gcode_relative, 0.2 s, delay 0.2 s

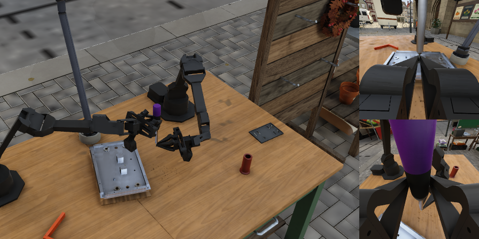R 355 115 1049, -11 93 -34, 99 12 1, 31. L 361 126 916, -43 -90 -10, -90 43 0, 2. Camera 1455 -764 2194, -58 52 -63, 63 77 7

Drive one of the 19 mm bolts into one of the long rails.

T1 G91 G1 X0.1 Y0.2 Z0.8 A0.2 B-0.1 C-0.1 S20.9
T2 G91 G1 X0.1 Y0.2 Z1.0 A0.0 B0.0 C0.0 S0.0
